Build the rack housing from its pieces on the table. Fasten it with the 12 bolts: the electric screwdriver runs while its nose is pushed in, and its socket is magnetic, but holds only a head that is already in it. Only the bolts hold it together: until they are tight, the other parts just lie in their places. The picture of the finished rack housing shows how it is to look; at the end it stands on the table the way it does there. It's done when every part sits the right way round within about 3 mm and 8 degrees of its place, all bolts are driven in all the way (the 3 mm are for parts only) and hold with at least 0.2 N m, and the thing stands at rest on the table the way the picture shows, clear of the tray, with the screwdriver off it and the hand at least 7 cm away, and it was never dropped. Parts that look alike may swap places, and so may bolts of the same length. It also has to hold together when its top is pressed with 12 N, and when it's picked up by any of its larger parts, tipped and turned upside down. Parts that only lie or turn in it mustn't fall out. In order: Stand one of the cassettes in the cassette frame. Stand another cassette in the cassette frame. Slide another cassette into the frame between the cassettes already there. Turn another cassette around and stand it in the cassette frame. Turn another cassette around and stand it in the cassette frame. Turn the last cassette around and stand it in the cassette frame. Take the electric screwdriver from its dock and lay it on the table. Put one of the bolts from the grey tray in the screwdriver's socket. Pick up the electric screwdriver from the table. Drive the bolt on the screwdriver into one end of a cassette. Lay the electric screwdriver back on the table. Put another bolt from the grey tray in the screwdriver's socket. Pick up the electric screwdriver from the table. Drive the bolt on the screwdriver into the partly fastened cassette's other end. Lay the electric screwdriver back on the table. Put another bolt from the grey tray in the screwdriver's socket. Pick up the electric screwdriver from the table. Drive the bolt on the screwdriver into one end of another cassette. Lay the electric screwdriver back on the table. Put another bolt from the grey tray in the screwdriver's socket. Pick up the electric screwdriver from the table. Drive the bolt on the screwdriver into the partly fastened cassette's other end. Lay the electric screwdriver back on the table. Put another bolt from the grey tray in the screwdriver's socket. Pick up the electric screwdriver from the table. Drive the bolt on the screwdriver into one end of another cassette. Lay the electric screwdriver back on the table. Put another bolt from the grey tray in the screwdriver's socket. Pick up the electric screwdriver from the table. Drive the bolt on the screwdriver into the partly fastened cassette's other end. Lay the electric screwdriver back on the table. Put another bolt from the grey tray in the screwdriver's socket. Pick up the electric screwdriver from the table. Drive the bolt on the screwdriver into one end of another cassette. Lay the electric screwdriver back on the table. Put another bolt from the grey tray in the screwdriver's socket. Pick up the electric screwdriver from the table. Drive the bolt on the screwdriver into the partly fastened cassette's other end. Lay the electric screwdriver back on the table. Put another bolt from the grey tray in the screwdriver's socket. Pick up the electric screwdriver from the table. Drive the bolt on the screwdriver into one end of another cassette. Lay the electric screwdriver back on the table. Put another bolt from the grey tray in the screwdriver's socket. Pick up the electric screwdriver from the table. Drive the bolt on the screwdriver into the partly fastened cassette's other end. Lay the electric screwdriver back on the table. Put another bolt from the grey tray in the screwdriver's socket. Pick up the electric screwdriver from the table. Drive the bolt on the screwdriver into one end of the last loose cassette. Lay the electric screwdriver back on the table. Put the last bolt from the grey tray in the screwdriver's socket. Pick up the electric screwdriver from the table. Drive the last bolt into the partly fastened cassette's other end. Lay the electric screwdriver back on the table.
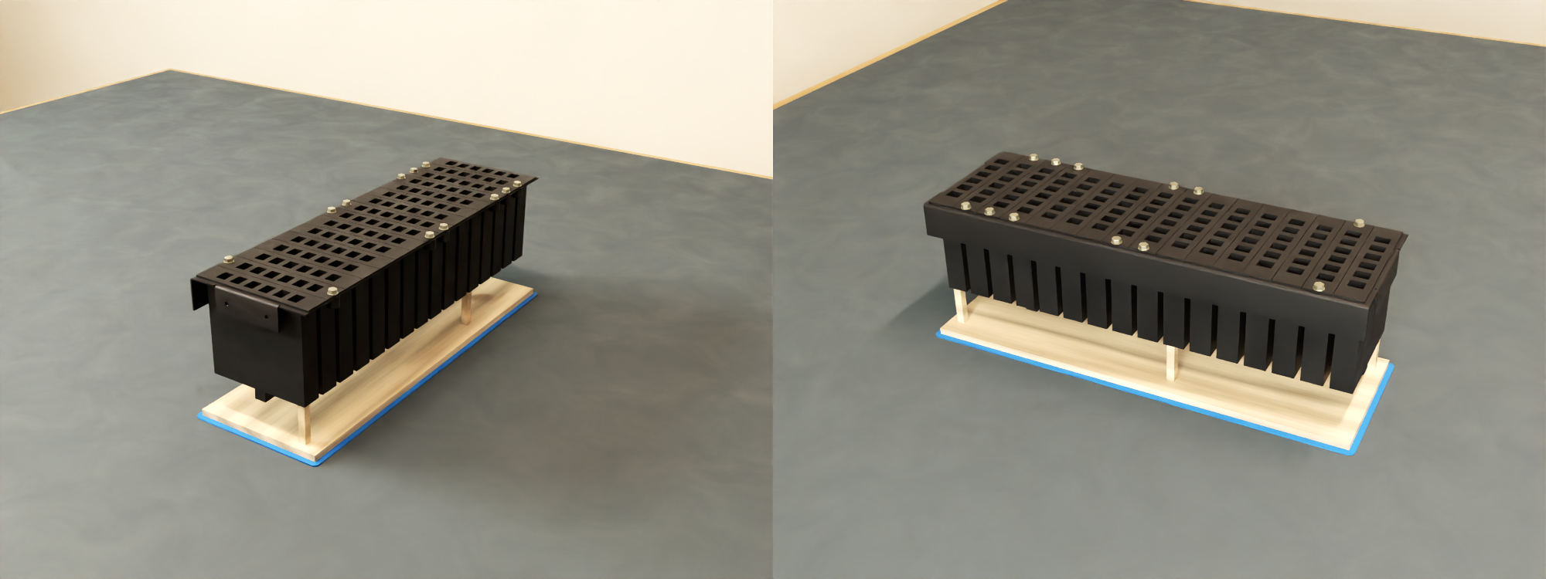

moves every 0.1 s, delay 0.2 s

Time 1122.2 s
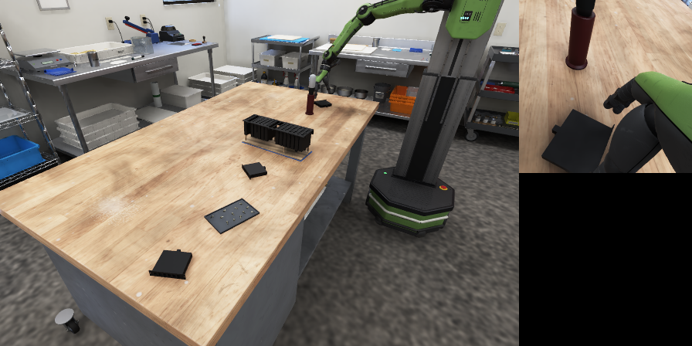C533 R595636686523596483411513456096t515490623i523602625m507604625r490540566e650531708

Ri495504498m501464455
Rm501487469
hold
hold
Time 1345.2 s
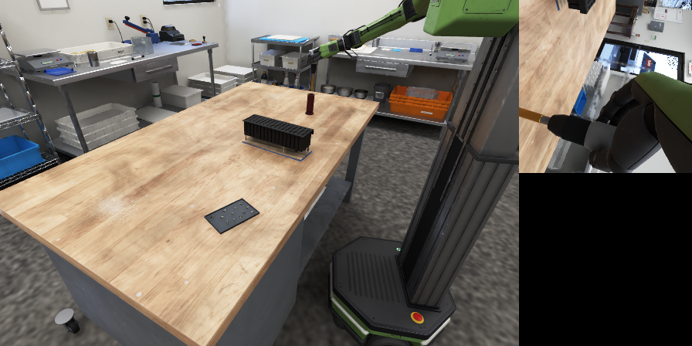C533 R571578646443547568423500436026t515525624i524567626m507565625r490543556e659516585

hold
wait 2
Rt501528490
hold
hold
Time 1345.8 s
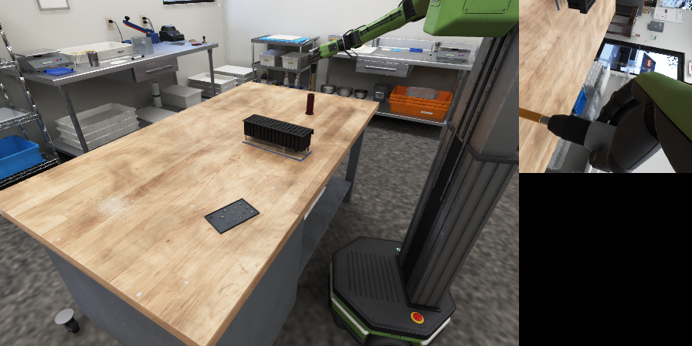C533 R571578646443547568423500436026t515525624i524567626m507565625r490543556e659516586

Rt502528491
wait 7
Rt503528491
hold
hold
Rm499490497
hold
hold
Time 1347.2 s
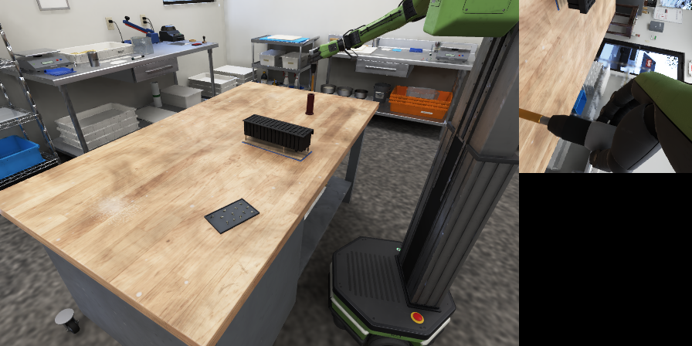C533 R571578646443547568423500436026t515525624i524567626m507566625r490543556e659516586

hold
hold
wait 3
R496497501497504501500
R493495503494508502500
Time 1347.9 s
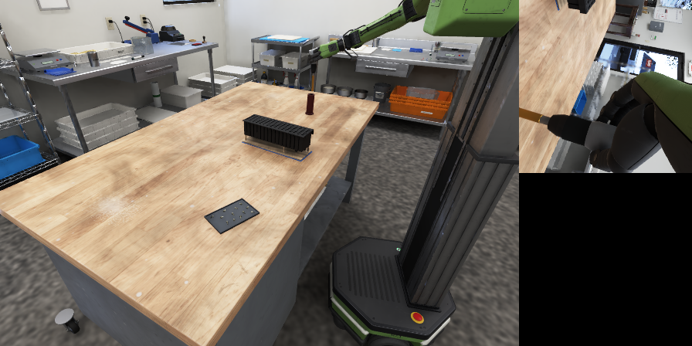C533 R571578646443547568423500436026t515525624i524567626m506566625r490543556e659516586

R489494505491512503500
R488493506488514504500
R487492506486515505500
R487490506487516506500
